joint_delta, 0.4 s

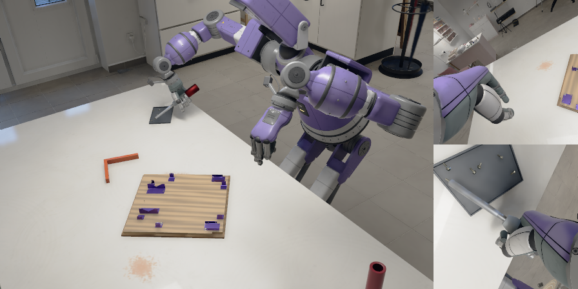R joints 69 98 -64 96 -70 87 -81, 280 -454 56, -11 78 -61, -45 -59 -67, 0, tips 35 64 102, 20 40 65, 5 39 65, -10 37 58. L joints 154 78 -93 120 79 -90 55, 471 331 318, 0 0 -100, -97 -25 0, 5, tips 15 -32 124, 15 -62 125, 7 -44 74, -10 -41 66. Torso joints 352. Base. Camera 1052 1083 983, -43 -72 -55, -84 54 -6

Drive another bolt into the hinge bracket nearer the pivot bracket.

R499528502527512501501500t500500500i501507493m500508495r499507494 Lt500501500m500500500r500500500 B500500500
